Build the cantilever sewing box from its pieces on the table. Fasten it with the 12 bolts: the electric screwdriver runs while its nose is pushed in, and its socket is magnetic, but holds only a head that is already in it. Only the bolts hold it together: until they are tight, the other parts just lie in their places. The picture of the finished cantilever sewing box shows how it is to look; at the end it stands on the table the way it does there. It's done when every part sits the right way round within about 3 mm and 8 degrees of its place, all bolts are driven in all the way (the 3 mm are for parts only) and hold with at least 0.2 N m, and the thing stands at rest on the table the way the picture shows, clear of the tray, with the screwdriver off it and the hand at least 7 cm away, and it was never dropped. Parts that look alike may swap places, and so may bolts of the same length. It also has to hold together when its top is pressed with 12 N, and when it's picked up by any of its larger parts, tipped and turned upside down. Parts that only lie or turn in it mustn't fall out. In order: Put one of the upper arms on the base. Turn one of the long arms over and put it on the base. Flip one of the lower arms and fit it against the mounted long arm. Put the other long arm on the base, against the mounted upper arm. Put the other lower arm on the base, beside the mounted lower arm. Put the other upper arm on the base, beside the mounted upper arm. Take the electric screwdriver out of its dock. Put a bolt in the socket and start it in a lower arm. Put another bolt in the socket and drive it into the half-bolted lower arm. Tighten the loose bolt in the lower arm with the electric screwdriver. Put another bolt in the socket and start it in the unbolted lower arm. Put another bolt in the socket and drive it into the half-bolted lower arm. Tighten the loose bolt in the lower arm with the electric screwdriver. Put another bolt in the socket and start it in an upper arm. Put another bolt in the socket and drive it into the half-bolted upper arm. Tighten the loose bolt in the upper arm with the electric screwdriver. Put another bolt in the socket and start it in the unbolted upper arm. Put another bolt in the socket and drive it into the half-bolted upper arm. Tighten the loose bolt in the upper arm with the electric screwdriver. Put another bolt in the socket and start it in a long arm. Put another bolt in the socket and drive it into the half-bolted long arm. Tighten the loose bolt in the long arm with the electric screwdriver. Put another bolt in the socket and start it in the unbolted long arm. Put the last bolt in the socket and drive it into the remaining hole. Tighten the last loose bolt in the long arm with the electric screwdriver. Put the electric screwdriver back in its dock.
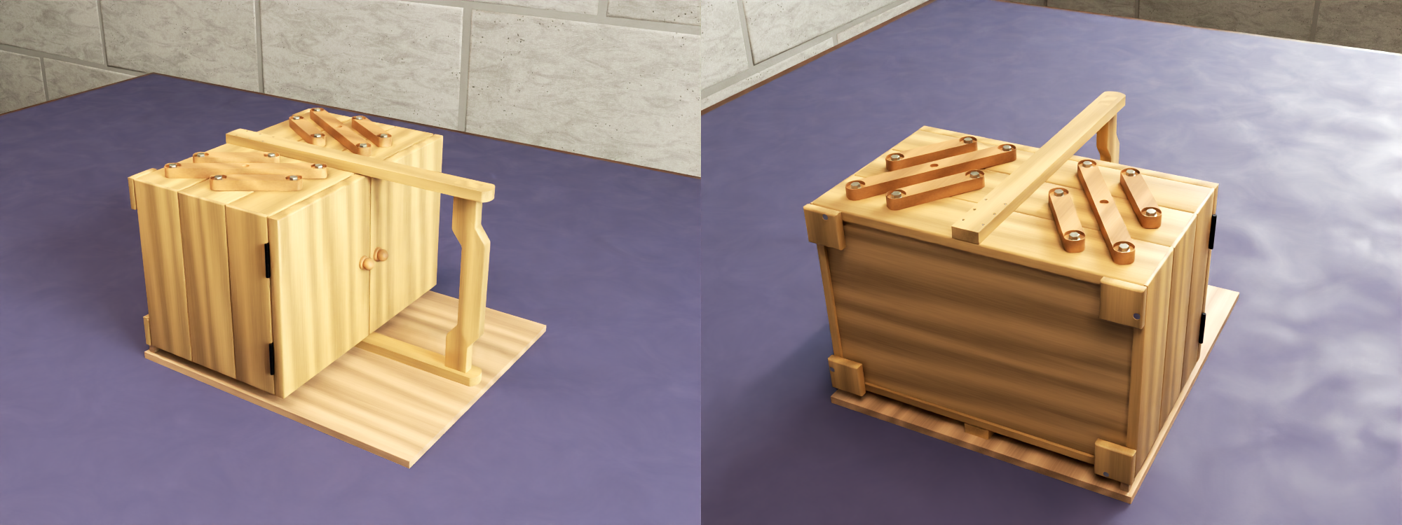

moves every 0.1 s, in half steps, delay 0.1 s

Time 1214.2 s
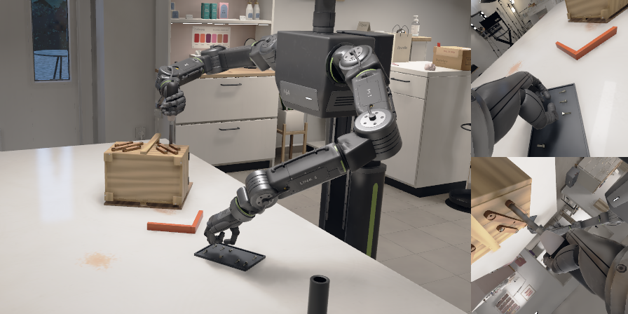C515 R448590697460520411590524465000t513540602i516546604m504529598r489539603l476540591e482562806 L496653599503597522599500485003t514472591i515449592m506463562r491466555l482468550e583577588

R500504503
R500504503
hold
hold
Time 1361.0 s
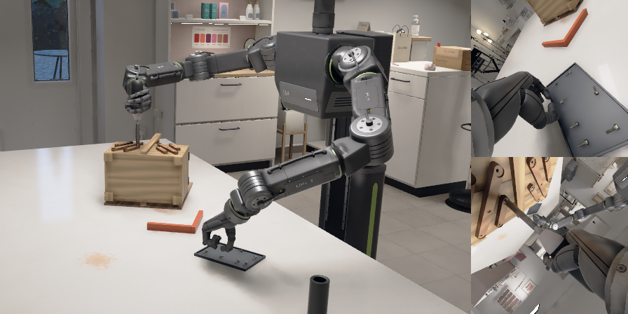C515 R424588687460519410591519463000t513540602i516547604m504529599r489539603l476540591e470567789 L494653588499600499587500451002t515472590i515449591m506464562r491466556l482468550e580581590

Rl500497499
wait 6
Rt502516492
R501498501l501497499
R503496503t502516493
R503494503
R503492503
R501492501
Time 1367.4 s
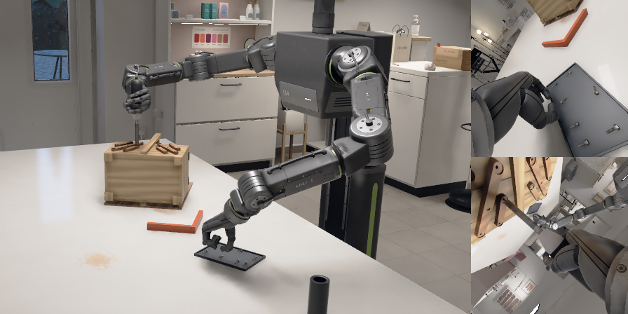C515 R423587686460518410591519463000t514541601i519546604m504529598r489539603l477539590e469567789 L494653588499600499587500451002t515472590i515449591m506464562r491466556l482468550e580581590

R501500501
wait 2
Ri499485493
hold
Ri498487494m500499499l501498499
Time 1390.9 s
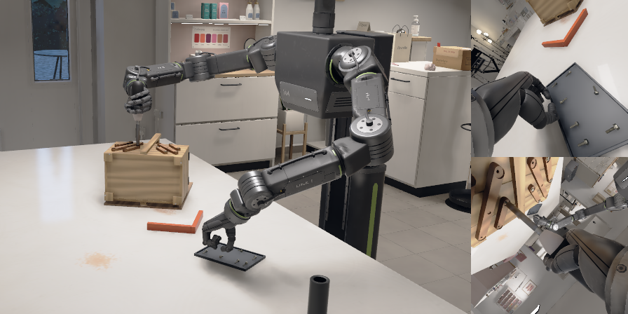C515 R424588686460519410591520463000t513539602i514546604m504529598r489539603l476539591e470568789 L494653588499600499587500451002t515472590i515449591m506464562r491466556l482468550e580581590

hold
Rl502499499
hold
R501504501l501499500
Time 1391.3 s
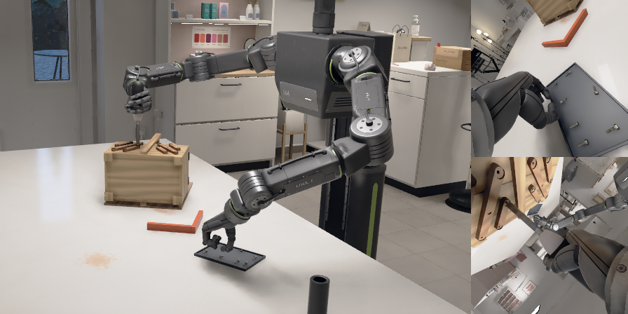C515 R424588686460519410591520463000t513539602i514546604m504529598r489539603l476538590e470568789 L494653588499600499587500451002t515472590i515449591m506464562r491466556l482468550e580581590

hold
hold
R503504500
Rt503518491
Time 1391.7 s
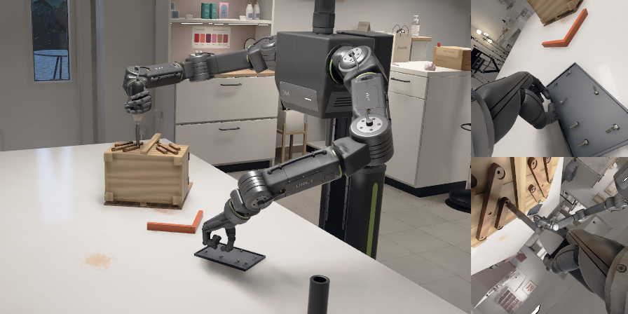C515 R424589686460519410591520463000t513539602i514546604m504529598r489539603l476539591e470568789 L494653588499600499587500451002t515472590i515449591m506464562r491466556l482468550e580581590

hold
R503504500
hold
Rt502517492
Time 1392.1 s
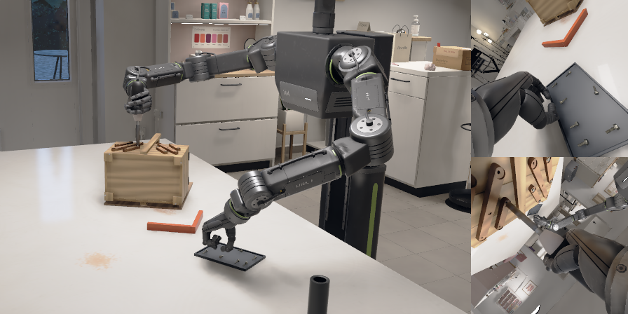C515 R424589686460519410591520463000t513539602i514546604m504529598r489539603l476539591e470568788 L494653588499600499587500451002t515472590i515449591m506464562r491466556l482468550e580581590

hold
hold
R501504501
hold
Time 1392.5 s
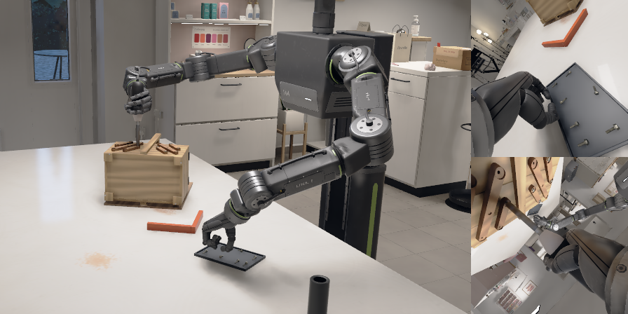C515 R424589686460519410591520463000t513539602i514546604m504529598r489539603l476539591e470568788 L494653588499600499587500451002t515472590i515449591m506464562r491466556l482468550e580581590

hold
hold
hold
hold
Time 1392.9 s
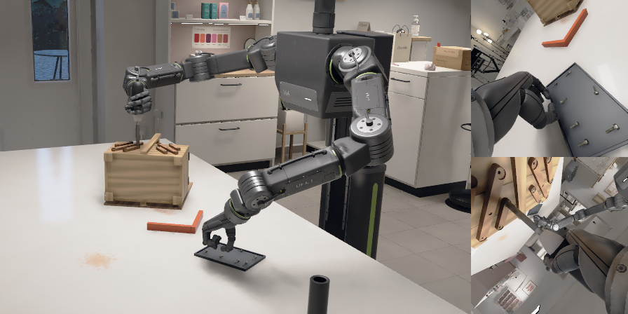C515 R424589686460519410591520463000t513539602i514546604m504529598r489539603l476539591e470568788 L494653588499600499587500451002t515472590i515449591m506464562r491466556l482468550e580581590

R503500500l501498499
R503496500
R501496501
R501496501
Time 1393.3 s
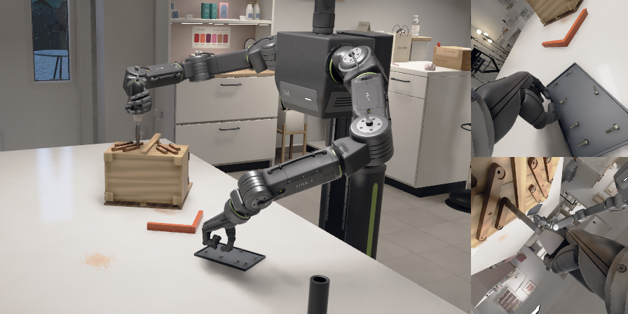C515 R424589686460519410591520463000t513539602i514546604m504529598r489539603l476539591e469568788 L494653588499600499587500451002t515472590i515449591m506464562r491466556l482468550e580581590

Ri502484492
hold
Ri501485493
Rt501516493i498488495
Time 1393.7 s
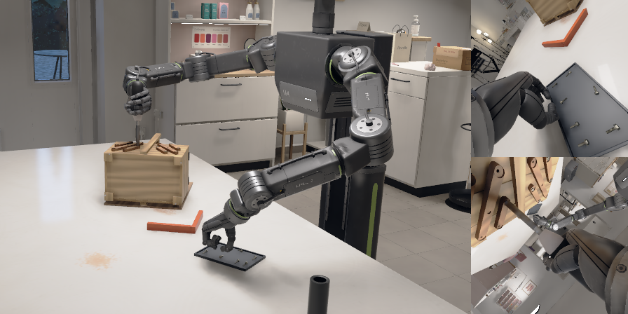C515 R424588686460519410591519463000t514540601i519545603m504529598r489539603l477539591e470568789 L494653588499600499587500451002t515472590i515449591m506464562r491466556l482468550e580581590

hold
Ri500486494
R504496502t501517492i500485493
R504494502t501516493i499486494
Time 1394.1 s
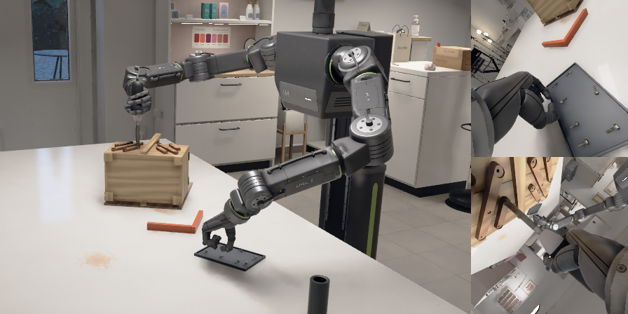C515 R424588686460519410591519463000t514540602i520546604m504529598r489539603l477539591e470568789 L494653588499600499587500451002t515472590i515449591m506464562r491466556l482468550e580581590

R501492501i496490496
R500490503
Ri496489495
R503490503i497486494
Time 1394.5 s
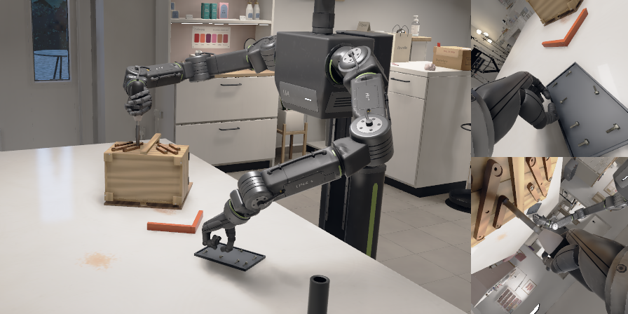C515 R424588686460518410591519463000t514540601i519546604m504529598r489539603l477539591e470568789 L494653588499600499587500451002t515472590i515449591m506464562r491466556l482468550e580581590

Rl500498499
hold
Rt502517492i501484492
hold
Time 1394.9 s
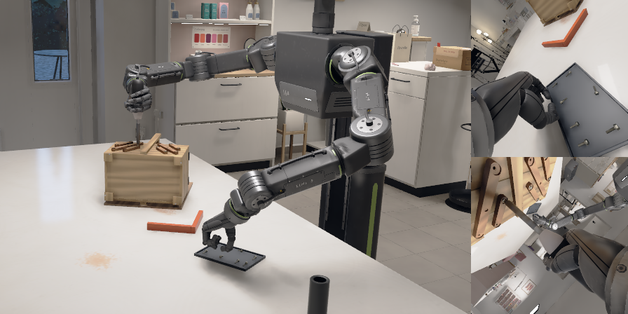C515 R424587686460518410591519463000t513540602i515547604m504529598r489539603l477539590e470567789 L494653588499600499587500451002t515472590i515449591m506464562r491466556l482468550e580581590

Rl499499500
Ri502484493
hold
hold
Rt501516493i499485494
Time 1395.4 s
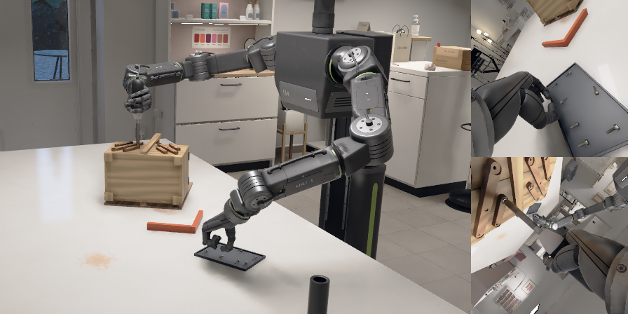C515 R424587686460518410591519463000t514540602i518546604m504529598r489539603l476540591e470567789 L494653588499600499587500451002t515472590i515449591m506464562r491466556l482468550e580581590

Ri499486494
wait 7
Rm501499499l500498499
hold
hold
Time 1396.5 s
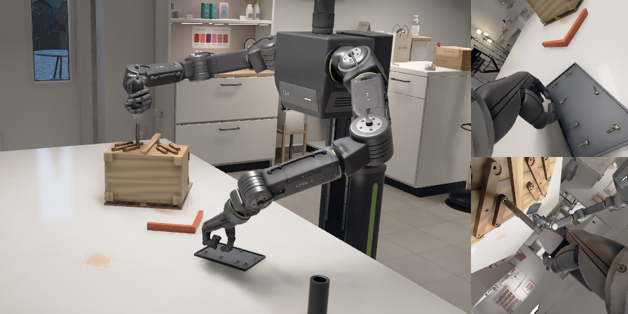C515 R424587686460518410591519463000t514540602i518546604m505529598r489539603l477539590e470567789 L494653588499600499587500451002t515472590i515449591m506464562r491466556l482468550e580581590

hold
Rm500500501
hold
hold
Rt502516493l500499500
Rm500500499
hold
hold
hold
Rl501498499
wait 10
Ri498485493
hold
hold
Ri495488494
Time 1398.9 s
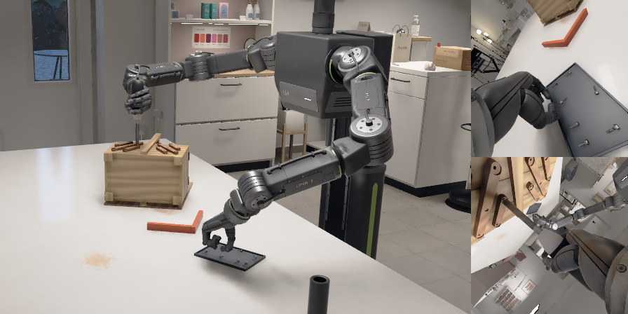C515 R424587686460518410591519463000t515540602i522545603m505529598r489539603l478539590e470567789 L494653588499600499587500451002t515472590i515449591m506464562r491466556l482468550e580581590

Rt501517492i495489495
Ri496487494
Ri499485493
hold
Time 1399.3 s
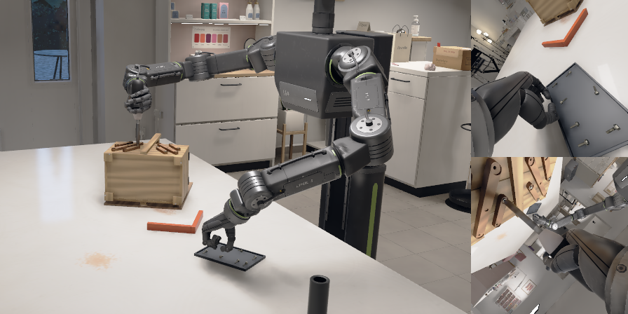C515 R424587686460518410591519463000t513540601i516547604m505529598r489539603l477539590e470567789 L494653588499600499587500451002t515472590i515449591m506464562r491466556l482468550e580581590

Ri501484493l501499500
Rm500499500
hold
hold
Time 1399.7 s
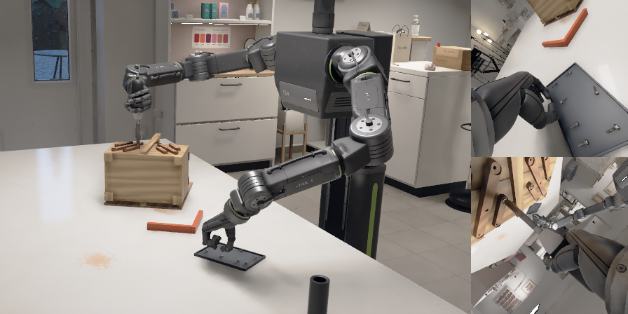C515 R424587686460518410591519463000t513540602i514547604m505529598r489539603l477539590e470567789 L494653588499600499587500451002t515472590i515449591m506464562r491466556l482468550e580581590

Rt503517492i503483492
hold
Rl501499500
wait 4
Rt502517492
L503500503
Rl501498499 L504502504
L505504506
L507504507500502500500
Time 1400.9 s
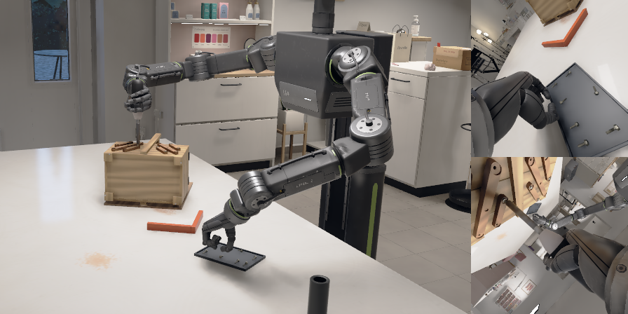C515 R424587686460518410591519463000t513540602i515547604m505529598r489539603l476539591e470567789 L494653588499600499587500451002t515472590i515449591m506464562r491466556l482468550e580581590

Rl500499500 L507506507
L507506510
L507506510500502500500
L507506510
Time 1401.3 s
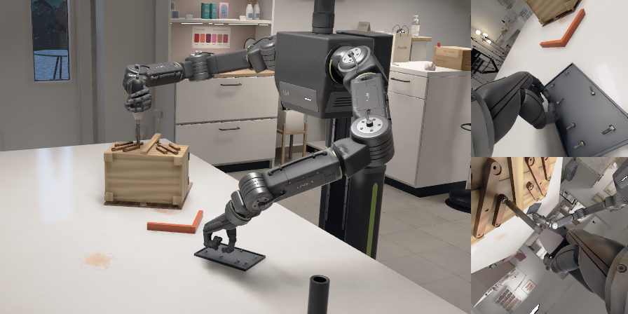C515 R424587686460518410591519463000t513540602i515547604m505529598r489539603l476539591e470567789 L495654590499600499587500450002t515472590i515449591m506464562r491466556l482468550e581581590

L507506510500502500500
L507506510
L501498499
L500494497
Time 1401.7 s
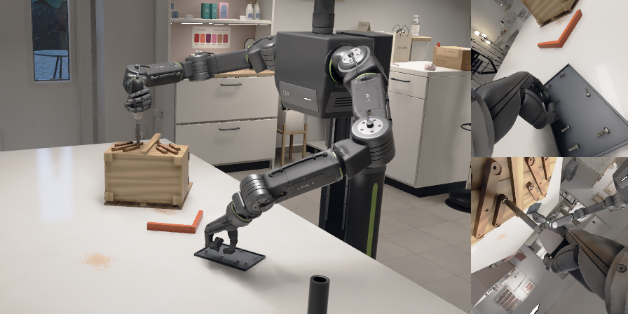C515 R424587686460518410591519463000t513540602i515547604m505529598r489539603l476540591e470567789 L496656591500600499586500449002t515472590i515449591m506464562r491466556l482468550e581582590

hold
hold
hold
Rt501517492
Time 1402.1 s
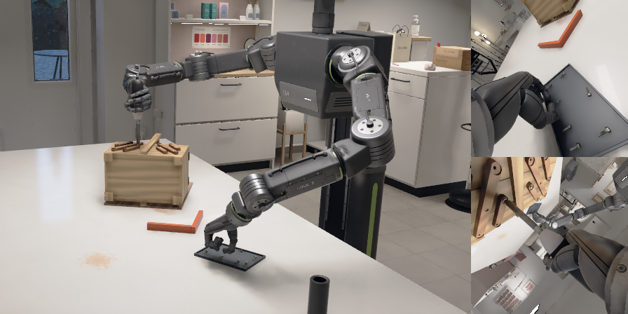C515 R424587686460518410591519463000t513540602i515547604m505529598r489539603l476540591e470567789 L495655590500600500586500449002t515472590i515449591m506464562r491466556l482468550e581581590

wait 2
L503500503
L504502504
Ri502483492 L505506506
L505506506
L505504506
Ri500485493 L504504504
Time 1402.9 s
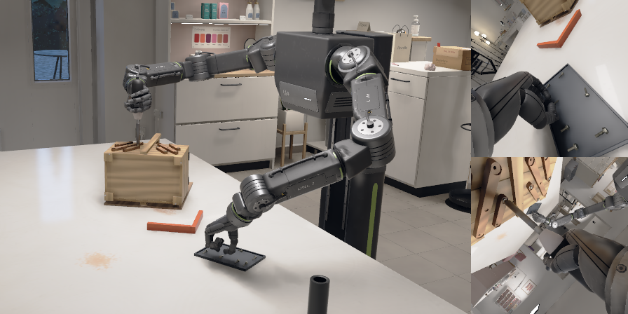C515 R424587686460518410591519463000t513540602i516546604m505529598r489539603l476540591e470567789 L496656591500600499586500449002t515472590i515449591m506464562r491466556l482468550e581582590

Rt501516493i500485494 L504508504
Ri498488495l501498499 L503510503
Ri495495499l501497499 L501510501
Rt500516493i496493498 L503508500
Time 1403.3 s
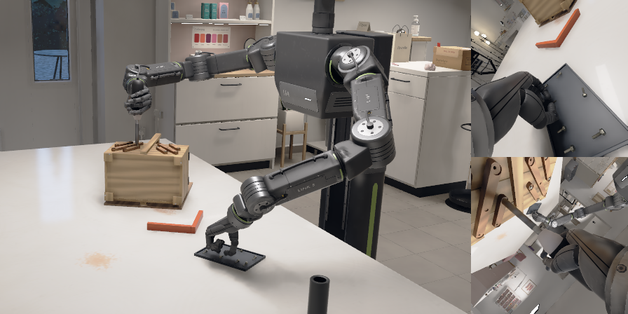C515 R424587686460518410591519463000t514540602i520545604m505529598r489539603l477540591e470567789 L496658592500600500586500449002t515472590i515449591m506464562r491466556l482468550e581583591

Ri498488495 L503506500
Ri498485493
Ri498486494m500499499 L501502501
Rt501515493i497489495 L501502501
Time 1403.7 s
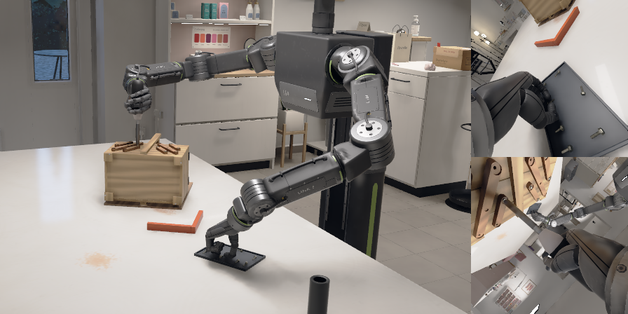C515 R424587686460518410591519463000t514540601i521546604m505529598r489539603l477539591e470567789 L496659591500600500586500449002t515472590i515449591m506464562r491466556l482468550e581583591

Ri496490496l502497499 L501502501
L501502501
Ri498487495 L501502501
Ri499485494 L501502501
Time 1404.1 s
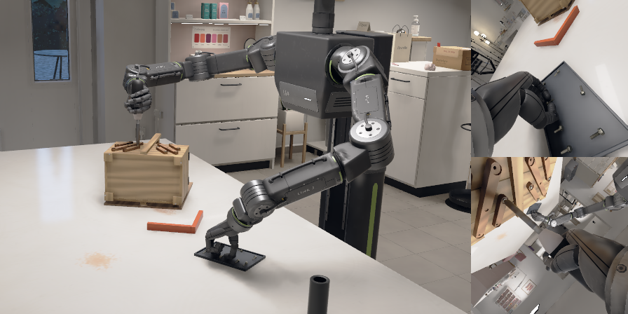C515 R424587686460518410591519463000t514541601i518547604m505529598r489539603l477539591e470567789 L496659592500600500586500449002t515472590i515449591m506464562r491466556l482468550e581583591

L501504501i500500501
Ri496488495 L501498501
Ri494493497m500503503 Li500499501
Ri495492496 L503498500
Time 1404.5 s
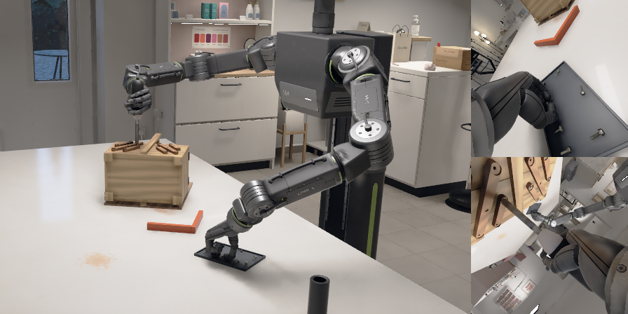C515 R424587686460518410591519463000t514540601i520545604m505529598r489539603l478539591e470567789 L496659592500600500586500449002t515472590i515450591m506464562r491466556l482468550e581584591

Ri498487494
Ri498485493m499500500
Rt502514494m500499499 Li499499501
hold
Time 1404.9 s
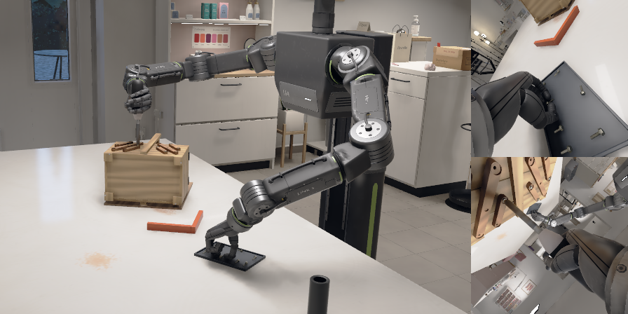C515 R424587686460518410591519463000t513541601i516547604m504530600r489539603l477538591e470567789 L496659592500600500586500449002t515472590i515449591m506464562r491466556l482468550e581584591

Rt502516493i502484493l502499499 L501500501
Ri502483493 L501504501
Rl501499500 Lt500499500i500501500
L503504500t500496498i500504498m500500498r500500498l500499499
